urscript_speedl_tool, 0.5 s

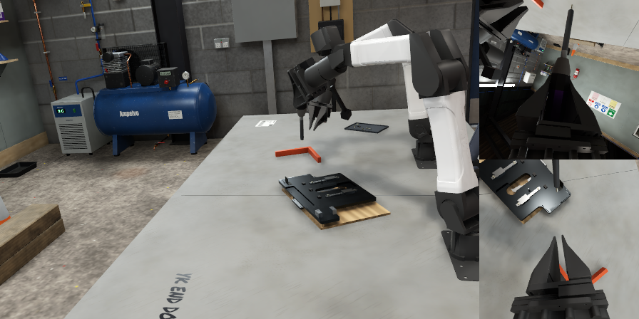R 193 395 1426, -37 78 -51, -92 -24 31, 11. L 145 288 1303, -55 43 72, -73 18 -66, 30. Camera 540, -3 32 95, 100 10 0

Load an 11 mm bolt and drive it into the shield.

speedl(in_tool([0.020, 0.041, 0.179, 0.03, -0.10, -0.16]), a=5) # right
rq_move(218) # right
speedl(in_tool([0.067, 0.145, 0.049, -0.10, 0.33, 0.34]), a=5) # left
rq_move(188) # left
